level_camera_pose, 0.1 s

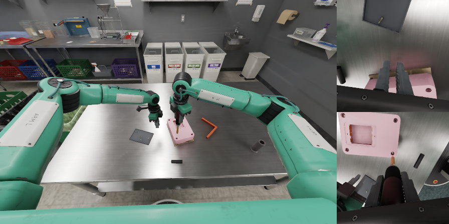R 53 455 395, 0 100 -1, 53 -1 -85, 30. L -72 610 471, 11 98 -17, 18 15 97, 12. Base. Camera 713, 0 72 70, 100 0 0
R513614349500600499553499415030 L482653368511598483518515597012 B500500500

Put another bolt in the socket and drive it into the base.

R513613348500600499553499415010 L478654367508599487486514598015
